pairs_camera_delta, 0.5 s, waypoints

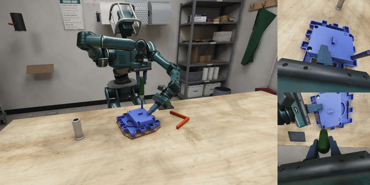R 17 -58 822, 3 94 35, -89 18 -42, 30. L 62 114 794, -70 71 -12, -45 -30 84, 0. Base. Camera 466, -2 -94 -35

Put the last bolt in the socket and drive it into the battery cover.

R: position x=+1 y=+9 z=+3 rotation rx=+0.3 ry=-0.1 rz=+0.2 grip=-30 | L: position x=+1 y=+8 z=+4 rotation rx=+0.7 ry=+0.2 rz=-0.7 | base forward=+0 left=+0 turn_left=+0.0
